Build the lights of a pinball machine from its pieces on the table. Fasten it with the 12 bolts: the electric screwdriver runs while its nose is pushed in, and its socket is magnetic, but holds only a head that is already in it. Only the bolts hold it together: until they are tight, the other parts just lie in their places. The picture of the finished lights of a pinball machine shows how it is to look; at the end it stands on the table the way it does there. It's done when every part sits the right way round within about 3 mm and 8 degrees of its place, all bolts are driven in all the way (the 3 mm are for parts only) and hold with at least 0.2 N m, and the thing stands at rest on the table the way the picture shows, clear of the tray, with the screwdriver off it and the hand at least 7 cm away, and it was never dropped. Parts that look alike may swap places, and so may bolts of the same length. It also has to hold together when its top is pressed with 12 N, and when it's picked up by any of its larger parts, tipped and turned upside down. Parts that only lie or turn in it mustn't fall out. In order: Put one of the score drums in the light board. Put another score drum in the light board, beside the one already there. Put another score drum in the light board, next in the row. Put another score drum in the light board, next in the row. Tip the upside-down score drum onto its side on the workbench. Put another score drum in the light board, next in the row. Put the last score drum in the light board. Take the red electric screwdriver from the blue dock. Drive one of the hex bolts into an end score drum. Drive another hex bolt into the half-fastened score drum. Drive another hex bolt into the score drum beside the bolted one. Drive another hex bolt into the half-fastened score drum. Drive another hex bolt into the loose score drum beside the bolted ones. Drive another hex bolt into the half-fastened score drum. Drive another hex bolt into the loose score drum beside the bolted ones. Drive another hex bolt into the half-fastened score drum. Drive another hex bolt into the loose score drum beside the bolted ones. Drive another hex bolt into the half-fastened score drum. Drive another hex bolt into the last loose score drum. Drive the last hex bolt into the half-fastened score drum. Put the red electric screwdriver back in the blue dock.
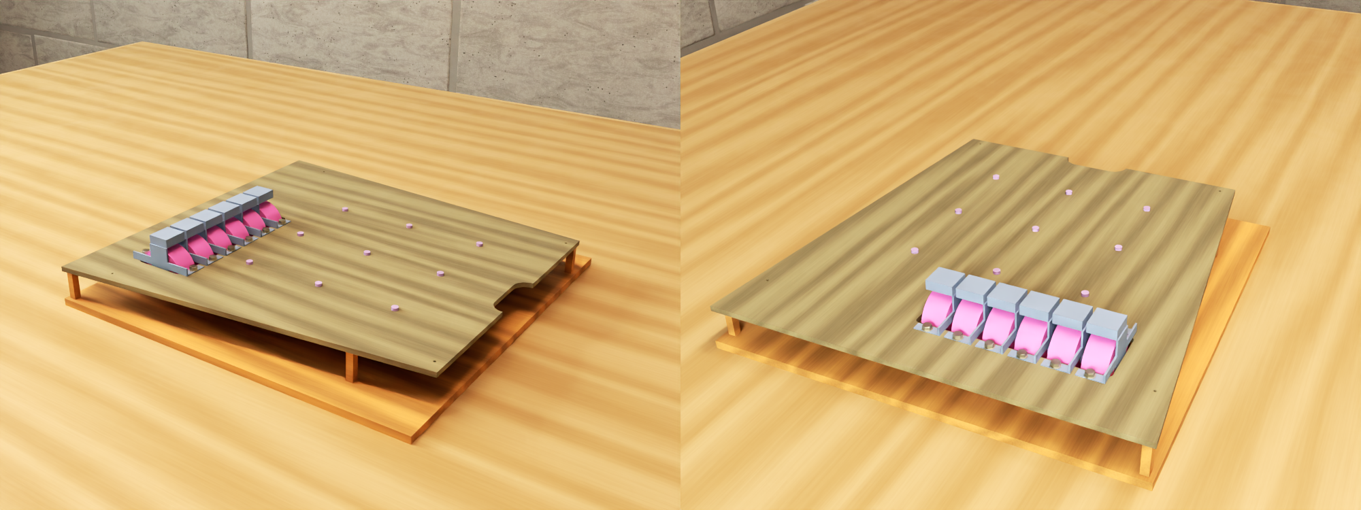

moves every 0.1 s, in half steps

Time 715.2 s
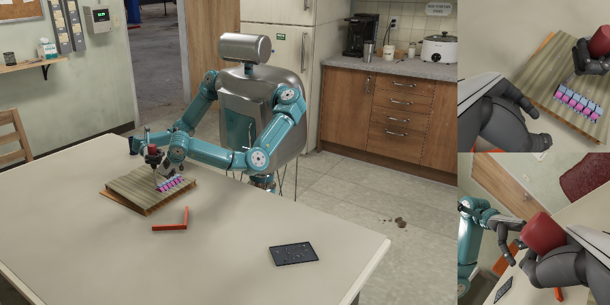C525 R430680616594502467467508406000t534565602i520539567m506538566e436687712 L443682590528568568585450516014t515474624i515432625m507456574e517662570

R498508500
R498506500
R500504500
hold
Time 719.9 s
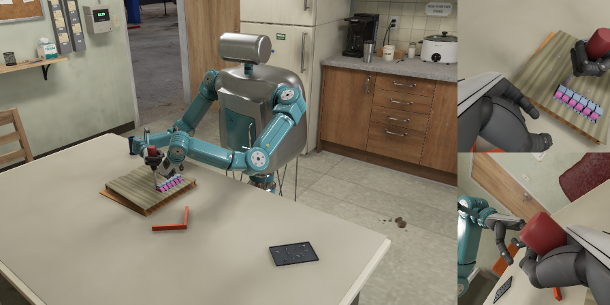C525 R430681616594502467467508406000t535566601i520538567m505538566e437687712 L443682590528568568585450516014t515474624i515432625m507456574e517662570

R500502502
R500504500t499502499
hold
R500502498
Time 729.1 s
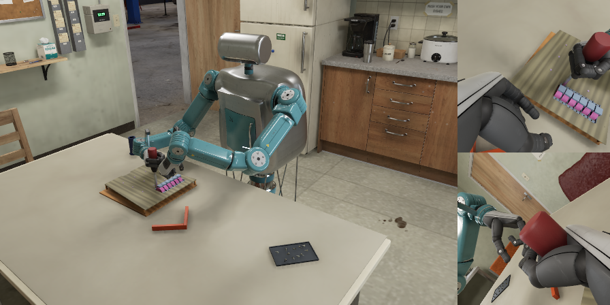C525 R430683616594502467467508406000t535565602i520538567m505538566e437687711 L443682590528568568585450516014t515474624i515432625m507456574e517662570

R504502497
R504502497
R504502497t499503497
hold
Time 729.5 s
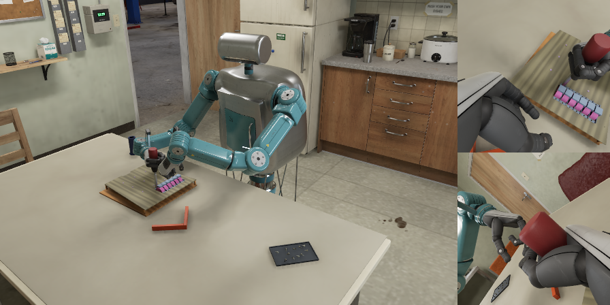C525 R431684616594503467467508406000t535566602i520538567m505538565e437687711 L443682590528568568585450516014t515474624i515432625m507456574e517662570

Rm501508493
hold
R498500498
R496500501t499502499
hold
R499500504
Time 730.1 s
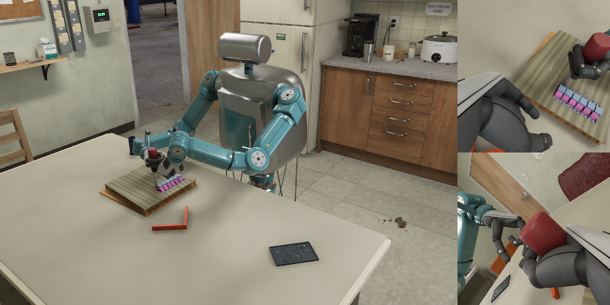C525 R430683616594503467467508406000t534566601i520538567m506538566e437687711 L443682590528568568585450516014t515474624i515432625m507456574e517662570

hold
R500500502
hold
hold
Rt500502499
hold
Rm500508493
hold
hold
Rt499502499
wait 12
Rm499508492
hold
hold
hold
hold
R502502498m501508492
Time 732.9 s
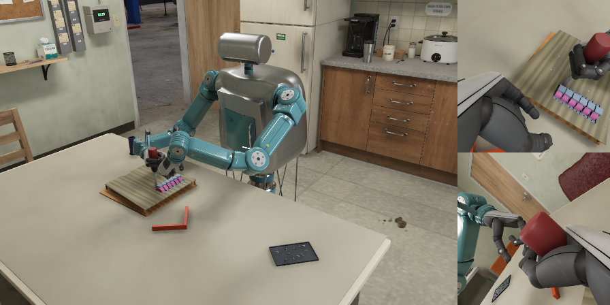C525 R430683616594502467467508406000t535565602i520538567m505538566e437687711 L443682590528568568585450516014t515474624i515432625m507456574e517662570

R500502498
hold
R498502500
R498502502
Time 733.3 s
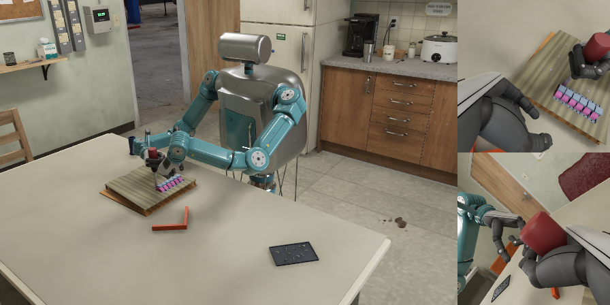C525 R430684616594503467467508406000t535565602i520538567m506538565e437687711 L443682590528568568585450516014t515474624i515432625m507456574e517662570

hold
hold
Rm500508493
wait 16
Rt499503498m500508492
Ri502509491
hold
hold
hold
hold
hold
R502502498
Ri501509490
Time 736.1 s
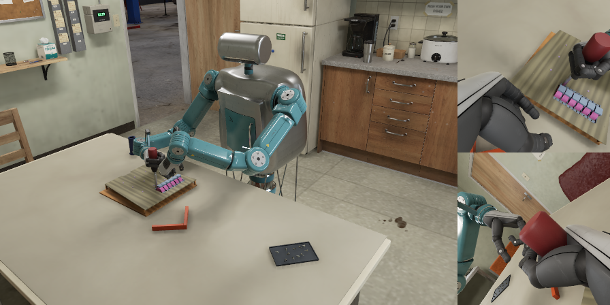C525 R430684616594503467467508406000t535565602i521539567m505538566e437687711 L443682590528568568585450516014t515474624i515432625m507456574e517662570

R504500497
R504500497
hold
hold
R498500498
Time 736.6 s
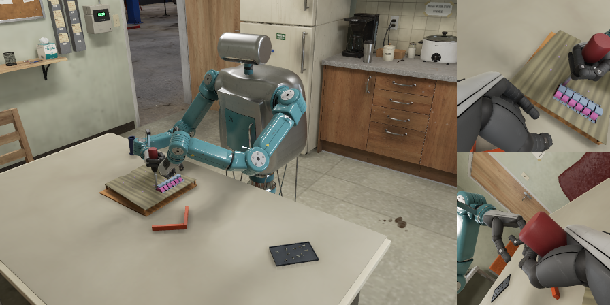C525 R431684616594503467467508406000t535565602i520539567m505538565e437687711 L443682590528568568585450516014t515474624i515432625m507456574e517662570

R496500501
hold
R498502502
R499502504
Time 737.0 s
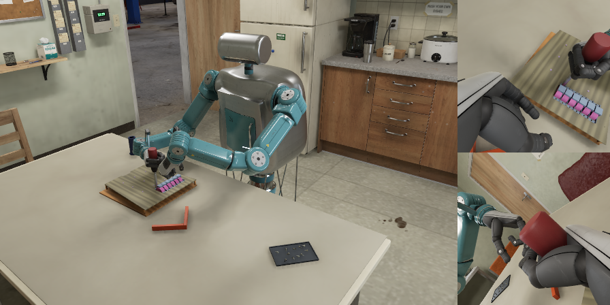C525 R430683616594502467467508406000t535565602i520539567m505538565e437687711 L443681590528568568585450516014t515474624i515432625m507456574e517662570

hold
R500502502
hold
Rm500508493
Rt499502499
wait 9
Ri501508490
hold
Rm500508492
hold
hold
hold
hold
Rt499502498
hold
hold
hold
hold
R500502498
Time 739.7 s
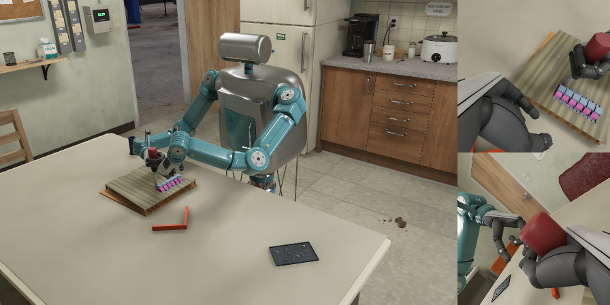C525 R430683616594503467467508406000t534565601i520538567m505538566e437687711 L443682590528568568585450516014t515474624i515432625m507456574e517662570

R501502496
R504502497
Rt500502499
hold
R498500498
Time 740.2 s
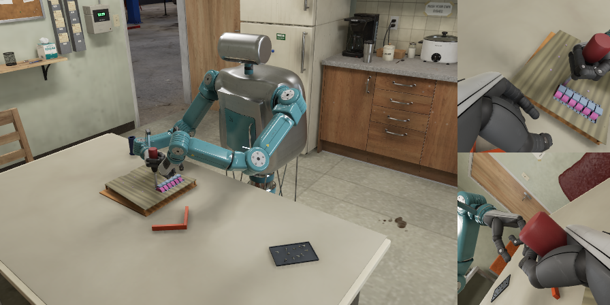C525 R431684616594503467467508406000t535565601i520538567m505538565e437687711 L443682590528568568585450516014t515474624i515432625m507456574e517662570

R496502499
R496502501
R498502502
R499500504
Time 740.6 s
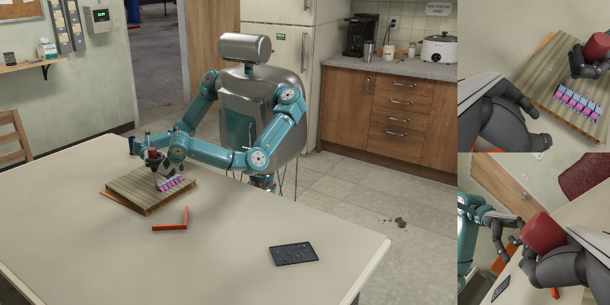C525 R430684616594503467467508406000t535565601i520538567m505538565e437687711 L443681590528568568585450516014t515474624i515432625m507456574e517662570

Rt499503499
Ri501509490
hold
hold
hold
hold
hold
hold
hold
hold
hold
Rm500508493
hold
Rt499503498
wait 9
Rm501508492
Ri501509491
hold
R502502498
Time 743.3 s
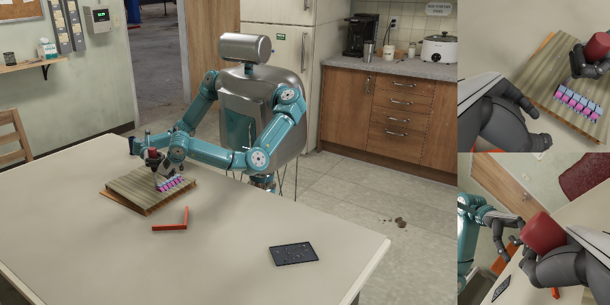C525 R430683616594502467467508406000t535565602i520539567m506538566e437687711 L443682590528568568585450516014t515474624i515432625m507456574e517662570

R503502495t499503497e498498502
hold
R502500500
R500500500
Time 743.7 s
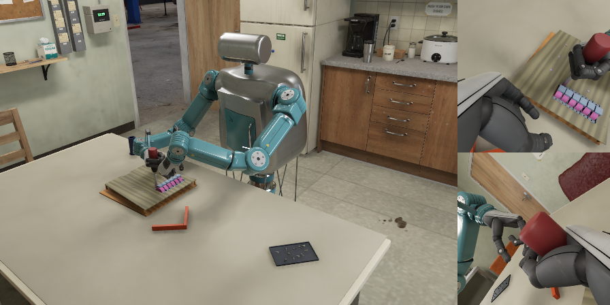C525 R431684616594503467467508406000t534566601i520539567m506538566e437687712 L443682590528568568585450516014t515474624i515432625m507456574e517662570

R498500500m500508493
Rt499502499
R498500502i502508490
hold
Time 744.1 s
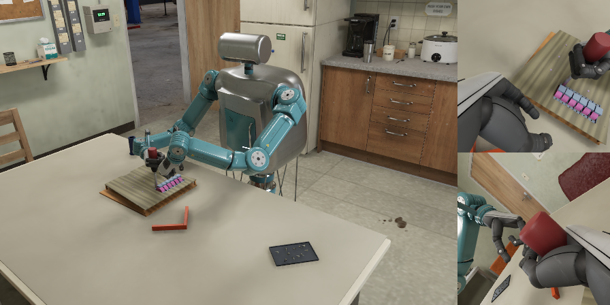C525 R430683616594502467467508406000t534566601i520539567m506539566e437687712 L443682590528568568585450516014t515474624i515432625m507456574e517662570

hold
Rm499508492
Rt500502499
hold
hold
Rt499502499
hold
hold
Ri501509490m501508492
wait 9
Rm500508492
hold
hold
hold
hold
hold
hold
R502500498
hold
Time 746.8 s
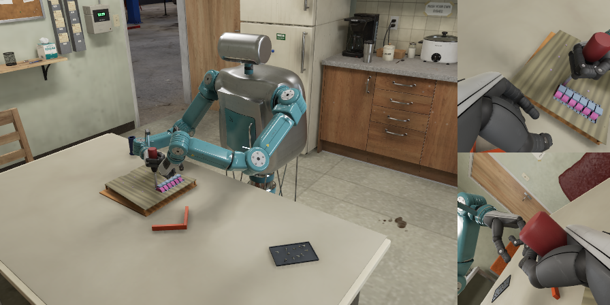C525 R430683616594502467467508406000t535565602i520538567m506538565e437687712 L443682590528568568585450516014t515474624i515432625m507456574e517662570

Rm499508493
Ri501509490
R498500502
hold
hold
Rt499502499m501508492
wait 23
R500498500
R500496500m500508492
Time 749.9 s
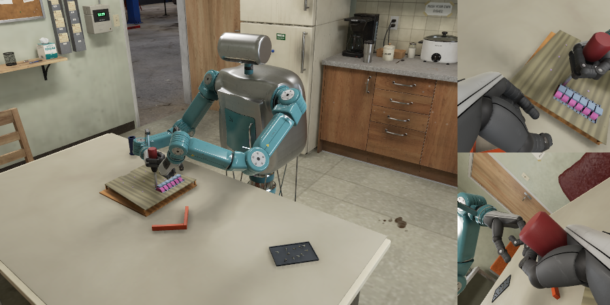C525 R430683616594502467467508406000t534565602i520539567m506538566e437687712 L443682590528568568585450516014t515474624i515432625m507456574e517662570

R500494500
R500490500
R500488500500500502500
R500486500
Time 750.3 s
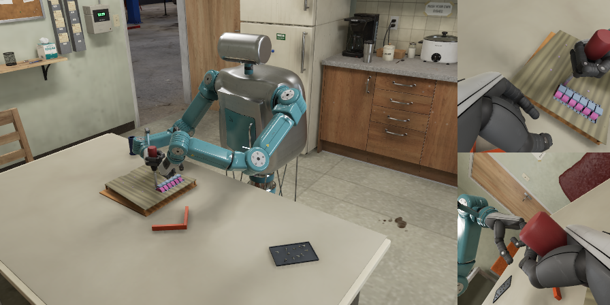C525 R430682616594502467467508406000t534565602i520539567m505538566e436687712 L443682590528568568585450516014t515474624i515432625m507456574e517662570

R500484500
R500484500
hold
hold
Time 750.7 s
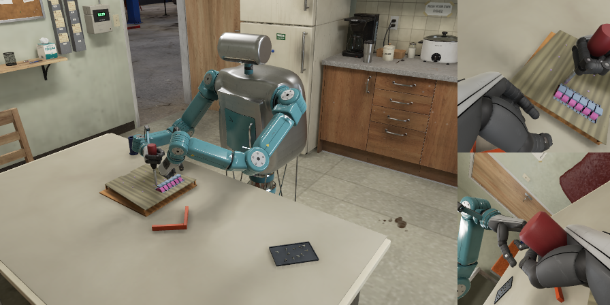C525 R430679616594502467467508406000t534565602i520539567m505538566e436686712 L443682590528568568585450516014t515474624i515432625m507456574e517662570

hold
hold
hold
hold
Rt500503498i502508490
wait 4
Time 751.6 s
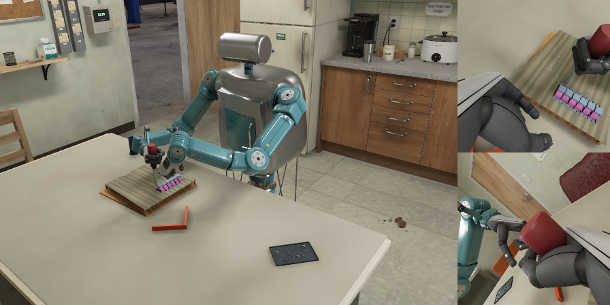C525 R430679616594502467467508406000t535565602i521538567m505538566e436686712 L443682590528568568585450516014t515474624i515432625m507456574e517662570

hold
hold
Rm500508493
hold
hold
Rt499503499i501509490
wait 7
Rt499503497
hold
hold
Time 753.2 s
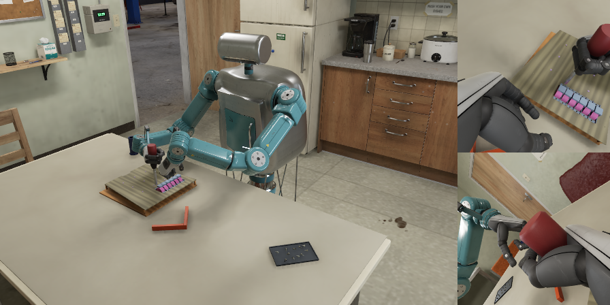C525 R430679616594502467467508406000t535566602i520538567m505538566e436686712 L443682590528568568585450516014t515474624i515432625m507456574e517662570

hold
hold
Rt499502499
hold
hold
Rm500508492
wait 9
Ri501509490
hold
Rt499502499
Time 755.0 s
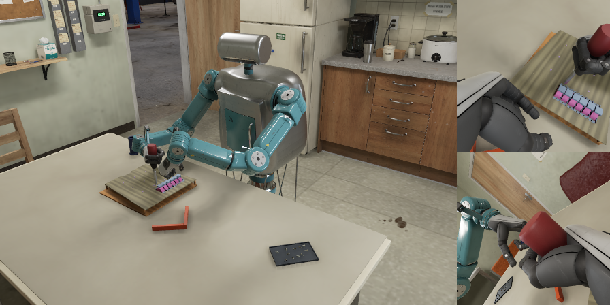C525 R430679616594502467467508406000t535566602i520539567m505538566e436686712 L443682590528568568585450516014t515474624i515432625m507456574e517662570

hold
hold
hold
hold
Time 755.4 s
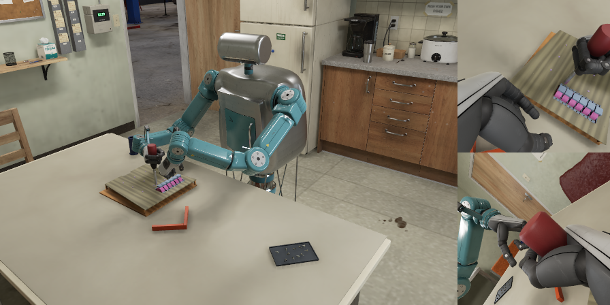C525 R430679616594502467467508406000t534565602i520539567m505538566e436686712 L443682590528568568585450516014t515474624i515432625m507456574e517662570

hold
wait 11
Rm501508493
hold
hold
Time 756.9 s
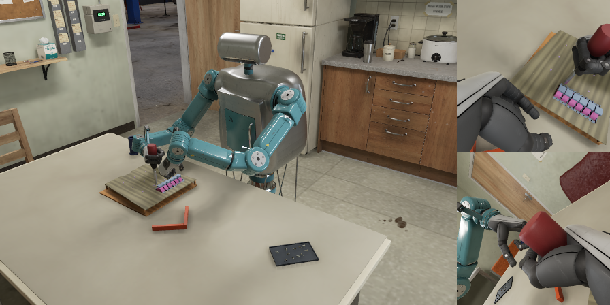C525 R430679616594502467467508406000t534565602i520539567m506538566e436686712 L443682590528568568585450516014t515474624i515432625m507456574e517662570

hold
hold
hold
hold
Rm500508492
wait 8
